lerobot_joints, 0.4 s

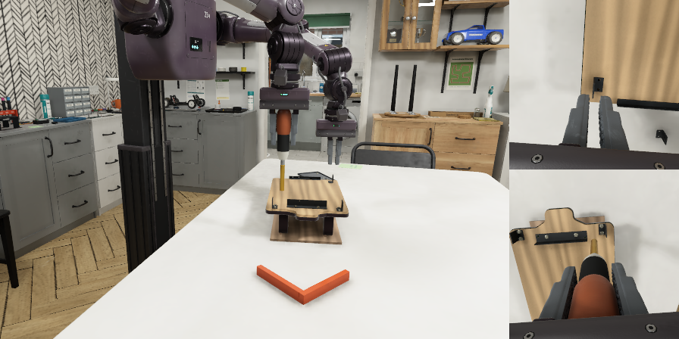R joints 109 43 -122 98 -69 11 35, 499 -235 250, 0 0 -100, -95 -31 0, 34. L joints 86 2 -113 54 -69 10 -108, 569 24 154, 0 0 -100, -96 -29 0, 10. Torso joints 822. Base. Camera 778 -1045 395, -39 89 -25, 92 40 1
{"right_j1.pos": 109.3, "right_j2.pos": 42.9, "right_j3.pos": -122.2, "right_j4.pos": 98.4, "right_j5.pos": -69.4, "right_j6.pos": 10.9, "right_j7.pos": 35.4, "right_grip.pos": 31, "left_j1.pos": 86.3, "left_j2.pos": 1.7, "left_j3.pos": -112.8, "left_j4.pos": 54.3, "left_j5.pos": -68.7, "left_j6.pos": 9.6, "left_j7.pos": -108.0, "left_grip.pos": 9, "t1.pos": 822.4, "forward.pos": 0.0, "left.pos": 0.0, "turn_left.pos": 0.0}

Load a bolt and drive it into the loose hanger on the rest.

{"right_j1.pos": 109.3, "right_j2.pos": 42.9, "right_j3.pos": -122.1, "right_j4.pos": 98.4, "right_j5.pos": -69.4, "right_j6.pos": 11.0, "right_j7.pos": 35.4, "right_grip.pos": 0, "left_j1.pos": 86.5, "left_j2.pos": 1.8, "left_j3.pos": -112.7, "left_j4.pos": 54.4, "left_j5.pos": -69.0, "left_j6.pos": 9.8, "left_j7.pos": -108.0, "left_grip.pos": 9, "t1.pos": 822.5, "forward.pos": 0.0, "left.pos": 0.1, "turn_left.pos": 0.0}
